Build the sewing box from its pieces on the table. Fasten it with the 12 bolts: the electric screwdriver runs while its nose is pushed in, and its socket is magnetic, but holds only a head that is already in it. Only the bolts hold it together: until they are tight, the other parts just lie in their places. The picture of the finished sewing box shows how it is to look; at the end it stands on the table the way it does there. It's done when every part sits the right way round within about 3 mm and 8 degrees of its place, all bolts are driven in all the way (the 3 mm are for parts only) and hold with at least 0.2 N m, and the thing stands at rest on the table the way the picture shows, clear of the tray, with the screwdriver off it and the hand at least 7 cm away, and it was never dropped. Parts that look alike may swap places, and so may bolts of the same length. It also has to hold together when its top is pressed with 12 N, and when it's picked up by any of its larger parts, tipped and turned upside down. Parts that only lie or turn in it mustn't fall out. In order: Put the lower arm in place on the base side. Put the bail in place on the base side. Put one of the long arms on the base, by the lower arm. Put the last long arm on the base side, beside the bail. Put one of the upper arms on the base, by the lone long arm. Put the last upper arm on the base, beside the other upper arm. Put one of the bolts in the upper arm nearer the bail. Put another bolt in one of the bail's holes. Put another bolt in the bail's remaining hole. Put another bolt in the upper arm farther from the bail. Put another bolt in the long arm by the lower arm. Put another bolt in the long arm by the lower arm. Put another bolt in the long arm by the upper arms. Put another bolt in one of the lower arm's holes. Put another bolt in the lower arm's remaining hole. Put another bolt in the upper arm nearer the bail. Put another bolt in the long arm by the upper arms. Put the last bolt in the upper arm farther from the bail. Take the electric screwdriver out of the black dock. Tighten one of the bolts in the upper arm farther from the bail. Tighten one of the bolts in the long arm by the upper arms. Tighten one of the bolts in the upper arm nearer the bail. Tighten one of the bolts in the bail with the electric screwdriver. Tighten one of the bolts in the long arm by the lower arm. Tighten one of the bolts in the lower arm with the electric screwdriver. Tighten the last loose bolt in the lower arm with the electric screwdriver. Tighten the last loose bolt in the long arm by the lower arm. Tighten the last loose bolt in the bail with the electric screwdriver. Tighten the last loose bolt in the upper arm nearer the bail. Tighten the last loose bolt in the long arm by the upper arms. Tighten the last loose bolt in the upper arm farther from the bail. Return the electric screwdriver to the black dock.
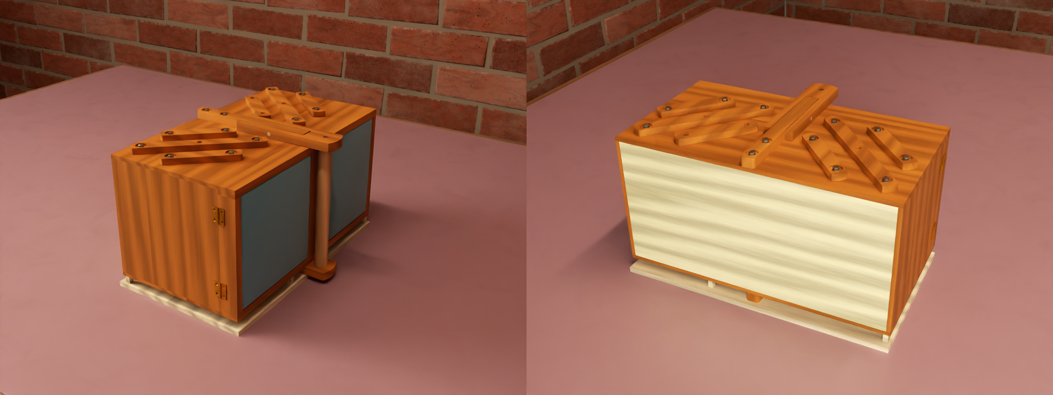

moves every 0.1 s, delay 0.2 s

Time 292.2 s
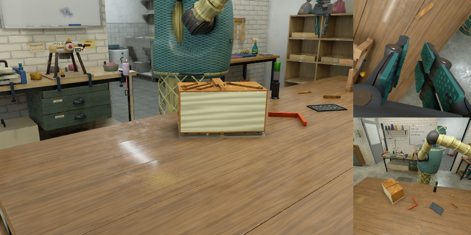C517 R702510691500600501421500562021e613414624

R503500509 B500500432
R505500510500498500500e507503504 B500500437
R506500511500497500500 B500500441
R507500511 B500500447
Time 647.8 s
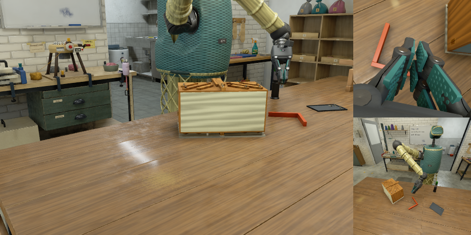C517 R611553567492579439401502515006e521435581

R477493493494503502500
R469490491492504502500
R460487489491504502500
R456485487489505502500
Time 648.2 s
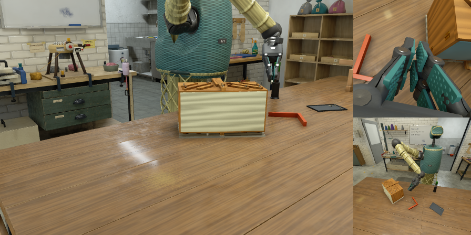C517 R600549564488573432402501519006e515432582

R454485487489505503500
R452486486488505504500
R451488486488506504500
R451490487488506504500
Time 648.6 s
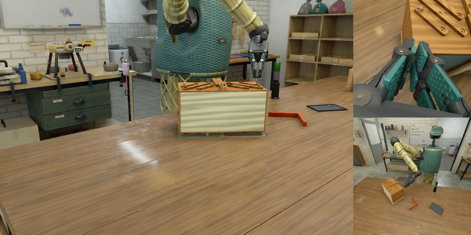C517 R581543558482562424403502525006e504427584

R453490487488506504500
R453489487488506504500
R452489486488506504500
R451491485489506505500
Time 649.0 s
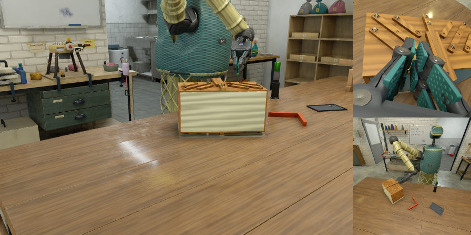C517 R560539553473547416405502532006e494425585

R451493484489506505500
R451494484489506505500
R453496485489505505500
R459499488490505505500
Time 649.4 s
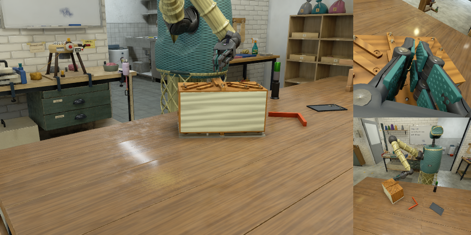C517 R539535546464531412408502539006e483425587

R470504492492504504500e499506497
R485510495
R495512497498501501500
R499510499
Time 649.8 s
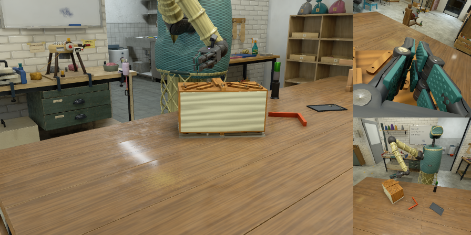C517 R522535541457517411410502544006e478427587

R499506500
hold
hold
R501500501
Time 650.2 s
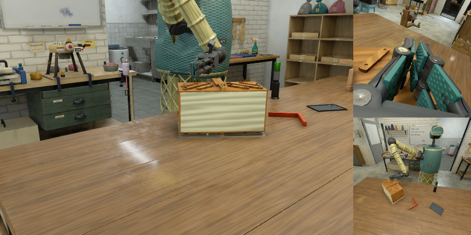C517 R520539540456515412411502545006e480430585

hold
hold
hold
hold
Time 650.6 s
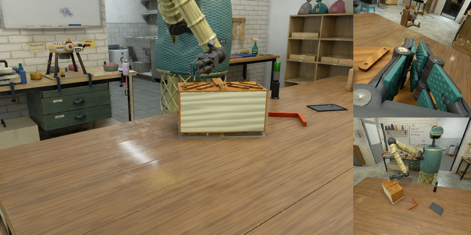C517 R521539540456515412411502545006e480430585

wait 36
R501502500
R501504499
R501504499
R501503499
R501502500
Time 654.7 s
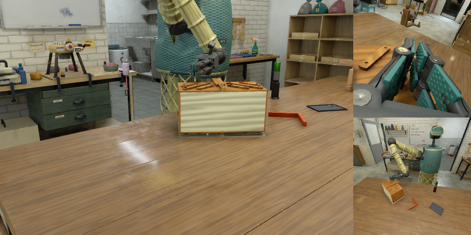C517 R521540540456515412411502545006e480431584

R501501500
R501501500
R501501500
R501501500
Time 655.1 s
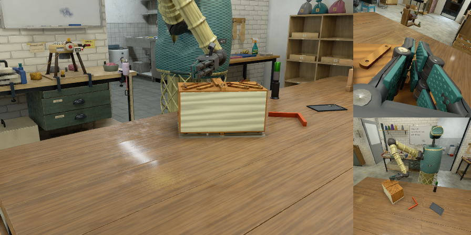C517 R521541539456515412411502545006e481432584

R500501500
R500501500
R500502501
R500500500
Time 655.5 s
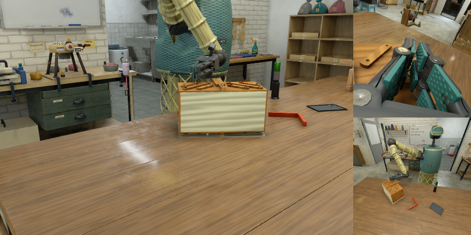C517 R521542539456515412411502545006e481433583

hold
hold
hold
hold
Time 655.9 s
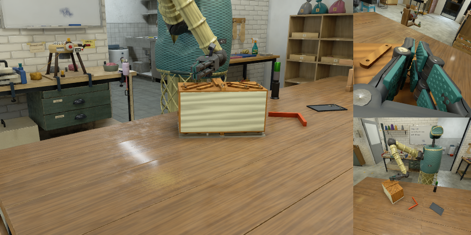C517 R521542539456515412411502545006e481433583

hold
hold
hold
hold
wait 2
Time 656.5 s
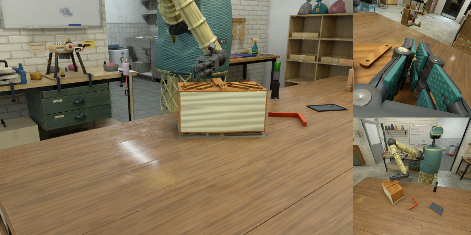C517 R521542539456515412411502545006e481433583

R501500501
R501501501
hold
R500501501
hold
